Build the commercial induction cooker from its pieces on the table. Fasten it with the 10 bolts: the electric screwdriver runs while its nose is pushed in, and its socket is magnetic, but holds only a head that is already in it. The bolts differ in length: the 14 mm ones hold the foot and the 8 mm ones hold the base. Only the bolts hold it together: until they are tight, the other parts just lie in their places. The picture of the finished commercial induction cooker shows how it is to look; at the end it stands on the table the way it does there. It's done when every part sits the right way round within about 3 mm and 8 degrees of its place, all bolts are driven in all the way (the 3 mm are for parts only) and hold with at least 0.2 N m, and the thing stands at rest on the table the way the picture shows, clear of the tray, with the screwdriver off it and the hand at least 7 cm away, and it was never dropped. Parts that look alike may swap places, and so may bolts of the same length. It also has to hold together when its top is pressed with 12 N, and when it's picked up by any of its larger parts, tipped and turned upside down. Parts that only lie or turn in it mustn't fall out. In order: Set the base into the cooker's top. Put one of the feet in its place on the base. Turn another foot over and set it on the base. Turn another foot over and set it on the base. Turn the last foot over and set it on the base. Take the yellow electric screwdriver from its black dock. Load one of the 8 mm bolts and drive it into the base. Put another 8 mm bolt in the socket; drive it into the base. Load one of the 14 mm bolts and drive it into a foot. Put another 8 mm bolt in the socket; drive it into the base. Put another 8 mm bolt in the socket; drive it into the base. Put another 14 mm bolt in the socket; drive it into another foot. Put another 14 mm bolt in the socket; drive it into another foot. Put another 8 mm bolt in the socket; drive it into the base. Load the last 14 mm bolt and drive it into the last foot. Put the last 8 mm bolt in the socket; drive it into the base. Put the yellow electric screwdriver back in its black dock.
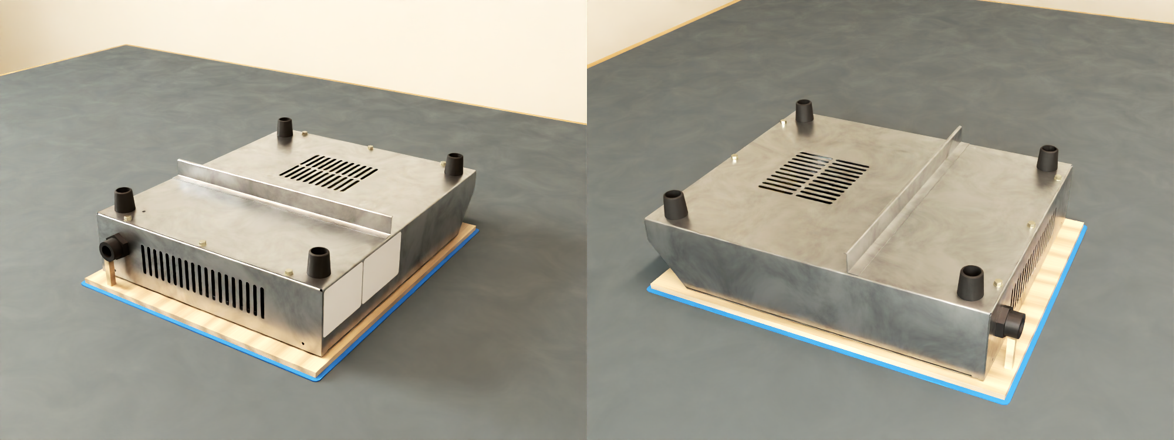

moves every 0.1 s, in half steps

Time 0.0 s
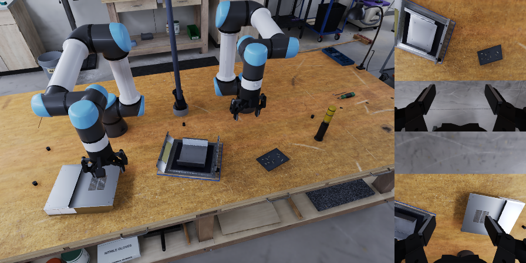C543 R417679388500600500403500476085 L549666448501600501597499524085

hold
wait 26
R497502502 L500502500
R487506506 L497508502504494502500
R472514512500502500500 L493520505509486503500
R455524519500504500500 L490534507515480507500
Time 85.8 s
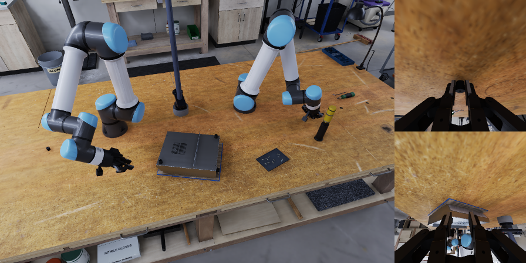C543 R413725434558576529456499590032 L674745542536586536431499572017

R410510463486542529500
R406510466489538530500 L500500500500500500494
R401508469492536527500
R397508474494536526500
R396508480496534525500
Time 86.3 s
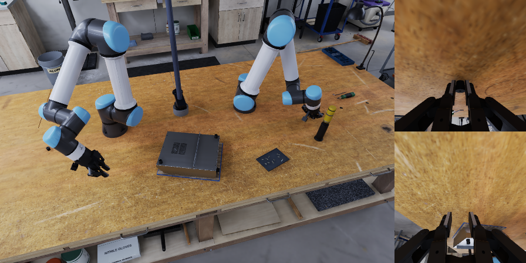C543 R387727427544589505491499600032 L674745542536586536431499572017

R399508485498532526500
R398508491500530524500
R397508496502528523500
R396508502502528523500
R398508508503528522500
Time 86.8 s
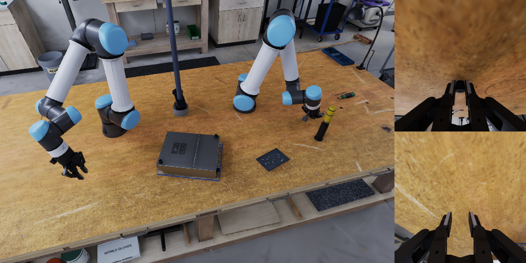C543 R359729426526597496519499598032 L674745542536586536430499572017

R397506516505528521500
R400506521505528521500
R399506527506528523500
R402506532509528520500
R401506537509528520500
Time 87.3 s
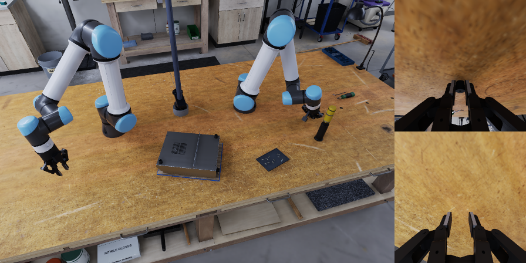C543 R332730433508600497544499590032 L674745542536586536431499572017

R403506543511528519500
R408506547511528519500
R411508555514530520500
R416508561517532520500
R420508568517534520500
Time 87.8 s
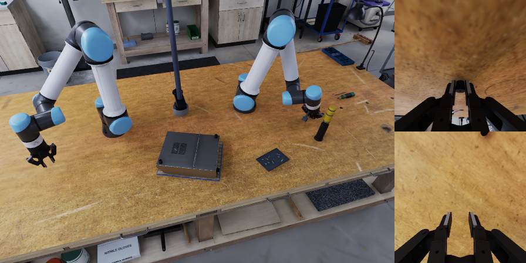C543 R308732449492599509568499573032 L674745542536586536430499572017

R424506573518534519500
R433506576520536518500
R438508580524540517500
R445510582527540518500
R454510581529540517500
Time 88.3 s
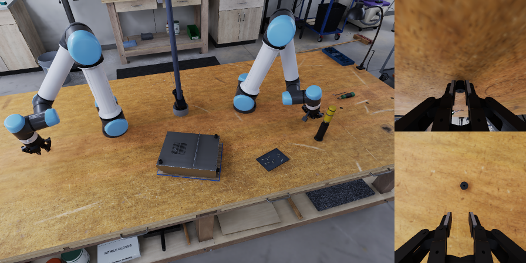C543 R292735470485593532590499544032 L674745542536586536430499572017

R464512571526538513500
R473516556521530510500
R482518537516520506500
R491516519509512503500
R496512508
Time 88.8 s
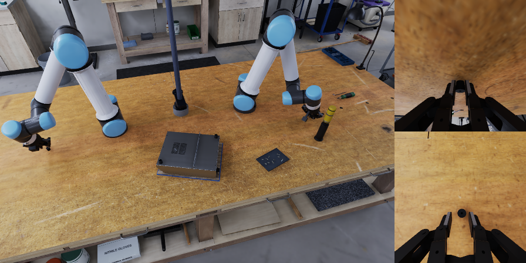C543 R287739481488587548597500524032 L674745542536586536430499572017

R500506503503500500500
hold
hold
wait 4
L500498500
L500494500498500501500
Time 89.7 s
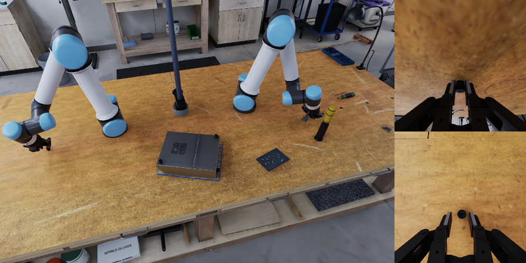C543 R287739482488587548597500524032 L674744542535587535431499572017

L500490500493500507500
L500488500484500516500
L503488500472500529500
L504490502463500538500
L502490503460500540500
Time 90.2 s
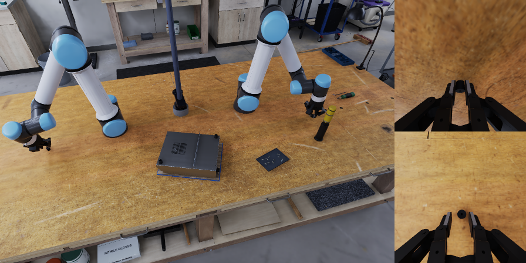C543 R287739482488587548597500524032 L675742542514598515431499572017

L503490505458500541500
L503494505458500541500
R500500500 L505496504457500543500
L505498504457500543500
L503500505458500544500
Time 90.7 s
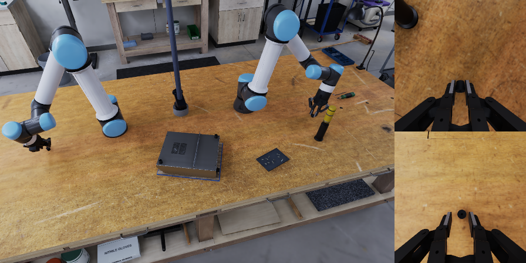C543 R287739482488587548597500524032 L676741543476594478431499572017

L503504505459500543500
L503506505459500543500
L503508505459500543500
L504508502460500540500
R500500500 L504512502467498533500
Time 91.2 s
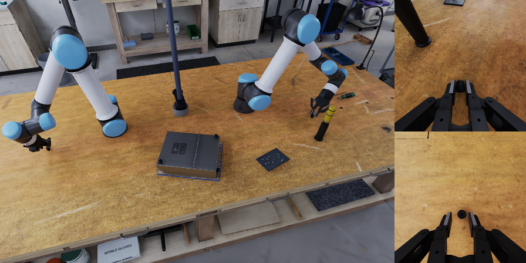C543 R287739482488587548597500524032 L677742544445565448431499572017

L502512503477500523500
L501512502488500514500
L500512500
L500508500
L500504500500500500515
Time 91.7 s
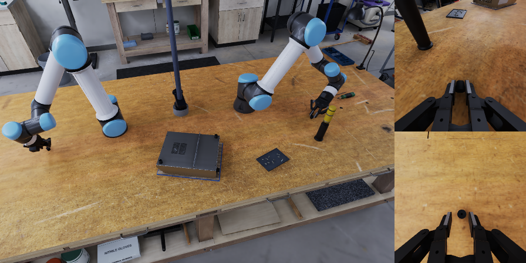C543 R287739482488587548597500524032 L677744544440556443431499572017

hold
L500504500
hold
hold
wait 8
L500498500
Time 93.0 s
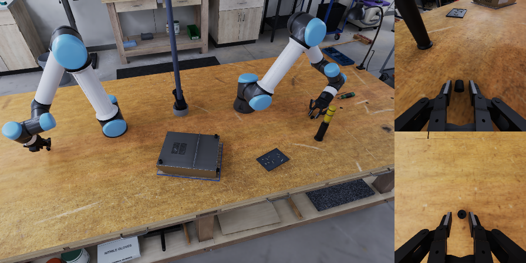C543 R287739482488587548597500524032 L677745544440556443431499572032

L500494500502500496500
L500488500508500490500
L499484498517500483500
L498486497528500473500
L498490497535500466500
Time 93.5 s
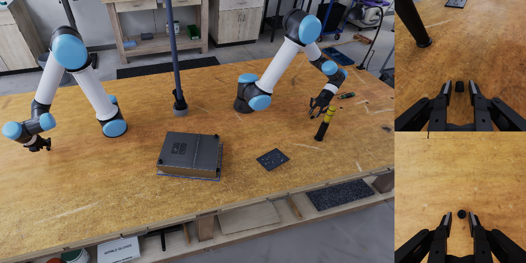C543 R287739482488587548597500524032 L677742544448569451431499572032

L498490497539500461500
L496492498540500460500
L495494496540500460500
L495496496540500460500
L498496497540500460500
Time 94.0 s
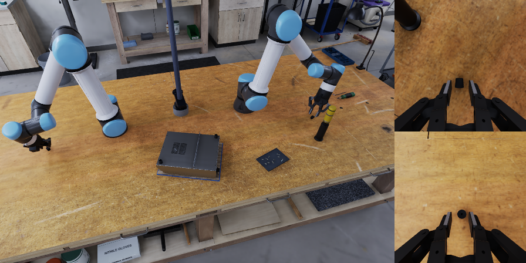C543 R287739482488587548597500524032 L676740543478596481430499572032

L497496495540500460500
L495496496540502460500
L495498496540500460500
L495498496540500460500
L496498498539500461500
